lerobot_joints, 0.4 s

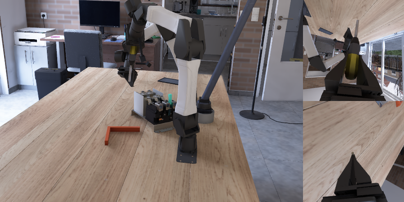R joints -15 27 96 65 52 0, 383 -279 819, 6 62 -78, 29 74 61, 1. L joints 43 1 78 51 70 -20, 328 -13 1049, 29 -74 -60, 94 33 5, 30. Camera 65 1336 1302, 12 -94 -33, -99 -14 3
{"right_j1.pos": -15.1, "right_j2.pos": 26.7, "right_j3.pos": 95.9, "right_j4.pos": 65.1, "right_j5.pos": 52.3, "right_j6.pos": 0.2, "right_grip.pos": 2, "left_j1.pos": 43.2, "left_j2.pos": 0.7, "left_j3.pos": 78.4, "left_j4.pos": 50.8, "left_j5.pos": 70.1, "left_j6.pos": -19.6, "left_grip.pos": 40}

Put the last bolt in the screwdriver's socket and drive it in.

{"right_j1.pos": -6.5, "right_j2.pos": 29.9, "right_j3.pos": 96.2, "right_j4.pos": 67.0, "right_j5.pos": 43.6, "right_j6.pos": 22.2, "right_grip.pos": 0, "left_j1.pos": 43.2, "left_j2.pos": 0.7, "left_j3.pos": 78.3, "left_j4.pos": 50.8, "left_j5.pos": 70.0, "left_j6.pos": -19.6, "left_grip.pos": 27}
